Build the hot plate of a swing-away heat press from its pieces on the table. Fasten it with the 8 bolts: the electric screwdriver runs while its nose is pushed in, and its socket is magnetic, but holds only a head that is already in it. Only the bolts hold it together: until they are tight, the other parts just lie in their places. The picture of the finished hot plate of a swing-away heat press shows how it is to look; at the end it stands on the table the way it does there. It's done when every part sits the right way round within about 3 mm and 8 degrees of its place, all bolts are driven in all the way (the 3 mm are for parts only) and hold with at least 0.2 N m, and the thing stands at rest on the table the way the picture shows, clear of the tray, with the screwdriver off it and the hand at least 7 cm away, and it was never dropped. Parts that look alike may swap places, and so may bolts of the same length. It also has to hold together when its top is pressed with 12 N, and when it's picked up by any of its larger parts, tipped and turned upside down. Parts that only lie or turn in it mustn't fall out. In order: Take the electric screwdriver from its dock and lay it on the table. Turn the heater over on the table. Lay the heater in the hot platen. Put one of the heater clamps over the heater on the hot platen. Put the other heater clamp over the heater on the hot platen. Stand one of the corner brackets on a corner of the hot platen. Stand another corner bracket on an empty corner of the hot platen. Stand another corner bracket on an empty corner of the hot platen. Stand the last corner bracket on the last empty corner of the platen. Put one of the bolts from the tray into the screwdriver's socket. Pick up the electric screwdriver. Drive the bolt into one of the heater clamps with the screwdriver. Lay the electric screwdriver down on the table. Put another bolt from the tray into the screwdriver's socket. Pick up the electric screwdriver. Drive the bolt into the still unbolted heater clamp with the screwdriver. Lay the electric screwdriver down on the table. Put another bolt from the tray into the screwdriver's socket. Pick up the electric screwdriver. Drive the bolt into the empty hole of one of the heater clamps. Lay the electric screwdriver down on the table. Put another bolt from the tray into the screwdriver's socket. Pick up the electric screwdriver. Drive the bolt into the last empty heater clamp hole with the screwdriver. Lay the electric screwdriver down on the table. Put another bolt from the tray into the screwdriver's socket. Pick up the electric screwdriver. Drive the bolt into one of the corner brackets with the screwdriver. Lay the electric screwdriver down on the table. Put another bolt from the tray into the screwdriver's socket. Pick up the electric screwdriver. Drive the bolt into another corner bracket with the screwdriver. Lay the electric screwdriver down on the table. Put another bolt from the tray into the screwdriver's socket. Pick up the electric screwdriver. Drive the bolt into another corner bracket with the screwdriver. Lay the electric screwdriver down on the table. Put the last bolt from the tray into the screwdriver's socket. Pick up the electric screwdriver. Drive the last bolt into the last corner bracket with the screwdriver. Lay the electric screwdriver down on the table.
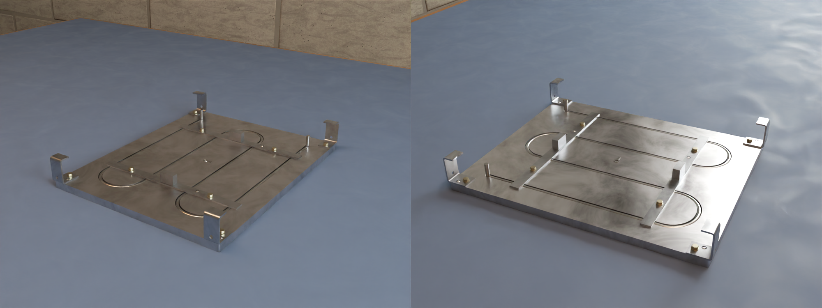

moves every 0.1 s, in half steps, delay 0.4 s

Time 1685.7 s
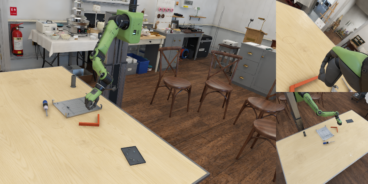C524 R453693595488599501442494419000t518540606i520552607m506544565r490542557e446634683

B479500500
B486500500
B493500500
R500502498 B500500497
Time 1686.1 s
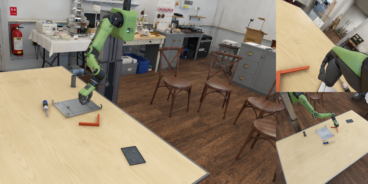C524 R441693607488599501442494419000t518540606i520552607m506544565r490542557e435634695

R492502499500502502500 B510500489
R473504503499506504500 B523500476
R452508506499510506500 B535499462
R440512508499514508500 B546498449
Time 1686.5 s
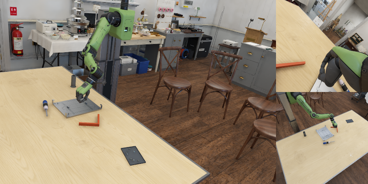C524 R436693612488599501442494419000t518540606i520552607m506544565r490542557e430634700

R437510512499514508500 B554497440
R446510517499512506500 B561497433
R457506517499510506500 B566496428
R467506517499508504500 B568496424
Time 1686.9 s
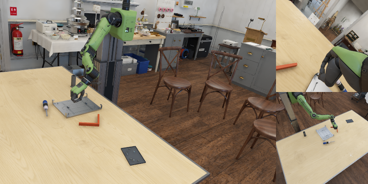C524 R424694610486599502434492425000t518540606i520552607m506544565r490542557e427634697

R476504512499506504500 B567496424
R486502508 B565496426
R498498500500500500500 B560496432
R510496491500496498500 B553497440
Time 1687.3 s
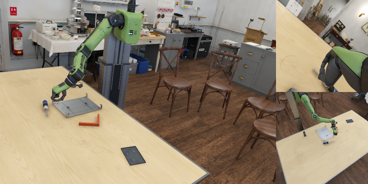C524 R394695608482598506416488446000t518540606i520552607m506544565r490542557e419633691

R521494481499494496500 B544498451
R533492471499490496500 B534498462
R541490464499488494500 B523499475
R546490459499486494500 B510499490
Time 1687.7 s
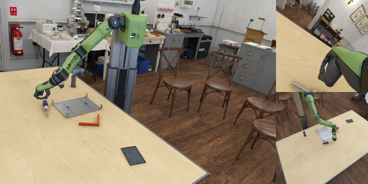C524 R369696610483598510406487468000t518540606i520552607m506544565r490542557e413632684

R550488456497486493500
R545490465497488493500
R528494478
R512500488500496498500
